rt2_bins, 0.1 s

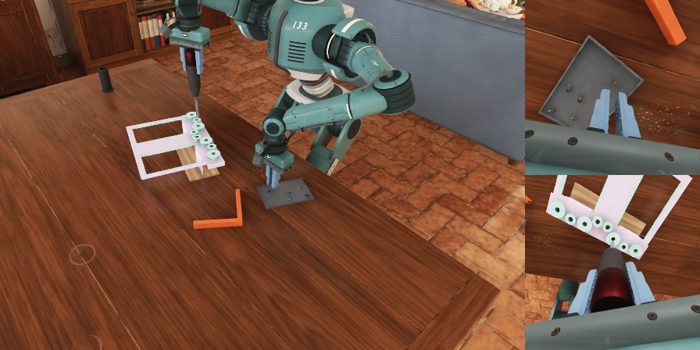R 433 -72 1047, 0 0 -100, 39 -92 0, 38. L 398 261 796, 0 0 -100, 5 -100 0, 10. Base. Camera 1015 897 1554, -52 -57 -64, -75 66 2

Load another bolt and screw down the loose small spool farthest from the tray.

0 128 128 128 128 128 128 191 128 128 124 128 128 131 232 128 128 128
